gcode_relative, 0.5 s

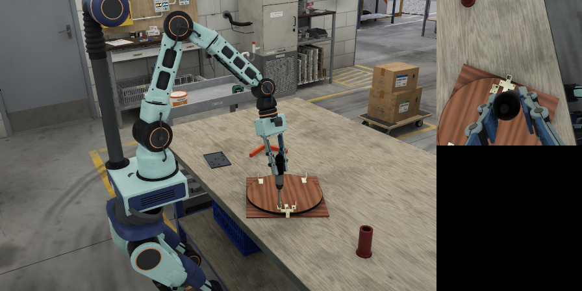R 414 -187 950, 2 -32 -95, -100 -9 1, 30. Base. Camera -314 -1274 1635, 38 83 -41, 90 -44 -6

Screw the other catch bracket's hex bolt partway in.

G91 G1 X-0.5 Y-2.8 Z-0.4 A1.1 B-0.4 C-6.9 S15.5
